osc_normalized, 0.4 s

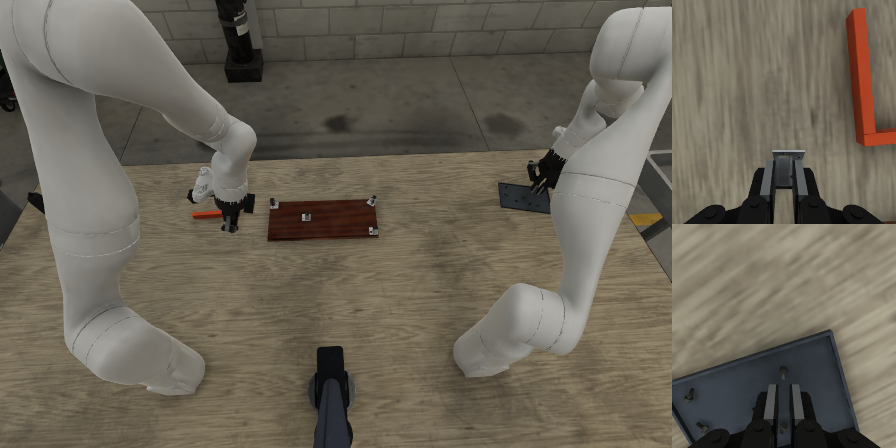R 511 -642 44, 0 0 -100, -53 -85 0, 8. L 403 240 83, 2 23 -97, 100 -7 0, 12. Camera -90 -4 813, 55 -3 -84, -5 -100 0

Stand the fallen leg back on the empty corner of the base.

[0.000, 0.000, 0.000, 0.000, 0.000, 0.000, 0.79, 0.002, 0.035, 0.018, -0.389, 0.038, -0.009, 1.00]
